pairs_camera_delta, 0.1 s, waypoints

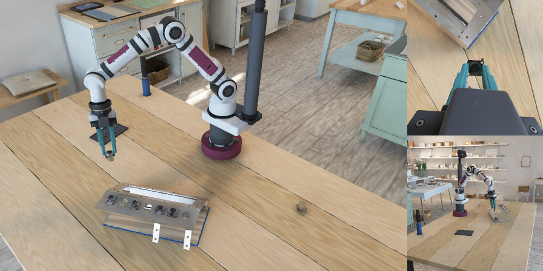R -319 50 1086, 6 91 40, -94 19 -30, 24. Camera 850, 0 -81 -59

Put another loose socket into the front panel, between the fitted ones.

position x=+12 y=+13 z=-23 rotation rx=-1.9 ry=-8.6 rz=-4.9 grip=-8
